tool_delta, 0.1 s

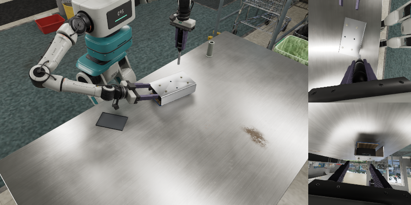R -3 868 967, 80 37 48, -49 -7 87, 78. L 156 739 1202, 0 100 0, -80 0 60, 30. Base. Camera 1745, 1 70 71, 100 -1 0

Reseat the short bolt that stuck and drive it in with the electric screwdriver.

R497480504501520508493 L498499498500500500484 B500500500
